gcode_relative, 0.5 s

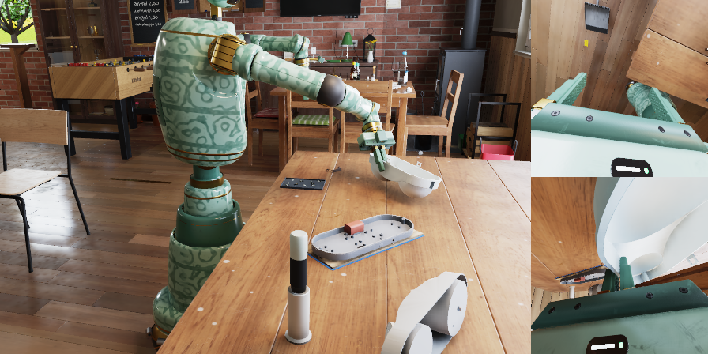R 532 -362 88, -1 -64 -77, 100 3 -4, 4. L 488 249 246, 15 0 -99, -37 -93 -5, 110. Base. Camera -212 -1621 542, 25 91 -32, 96 -27 -2

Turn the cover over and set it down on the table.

T1 G91 G1 X0.6 Y0.5 Z25.6 A0.0 B0.0 C0.0 S0.0
T2 G91 G1 X-0.4 Y-6.2 Z-2.0 A-2.8 B0.6 C0.5 S109.8
